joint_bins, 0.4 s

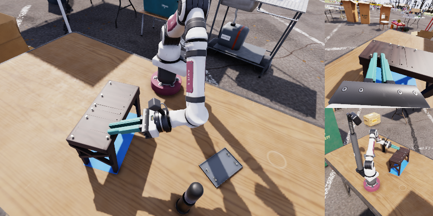R joints -36 46 95 -103 96 -67, 467 56 200, 48 -82 -30, -86 -51 0, 10. Camera 645 293 619, -59 -28 -76, -49 87 7

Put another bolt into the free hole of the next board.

127 126 127 130 129 126 32
